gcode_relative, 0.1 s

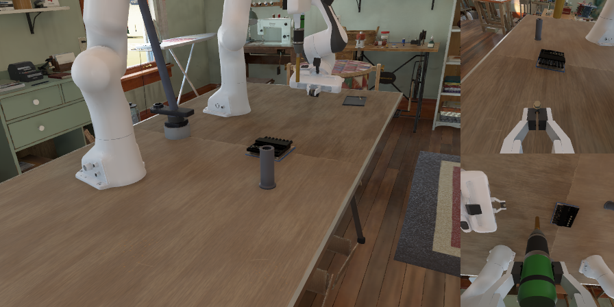R 435 156 1155, 0 -1 -100, 14 -99 1, 35. L 443 291 894, 9 -94 -34, -99 -12 8, 3. Camera 875 -1063 1251, -47 79 -39, 87 49 -6

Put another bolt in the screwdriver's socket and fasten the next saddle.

T1 G91 G1 X1.3 Y20.5 Z-0.8 A0.0 B0.0 C0.0 S25.1
T2 G91 G1 X0.3 Y-10.2 Z-0.1 A-1.4 B-1.3 C-0.3 S0.0
